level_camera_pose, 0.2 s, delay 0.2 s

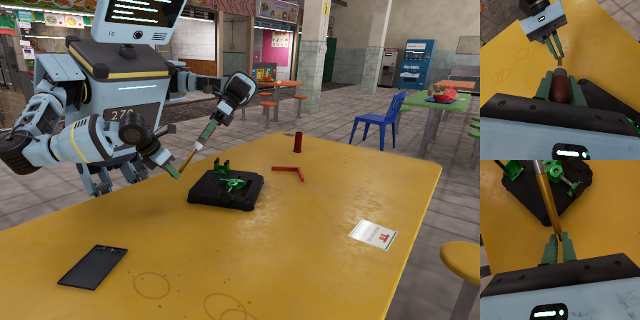R -200 379 876, 44 81 39, 66 0 -75, 11. L -112 275 955, -53 71 -47, -22 42 88, 30. Base. Camera 529, 1 35 94, 100 -3 0
R450595469544581539566500425011 L472569489447571453478542588030 B500500500

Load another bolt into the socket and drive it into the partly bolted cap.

R450595469544581539566500425014 L472568489447571453478542588001
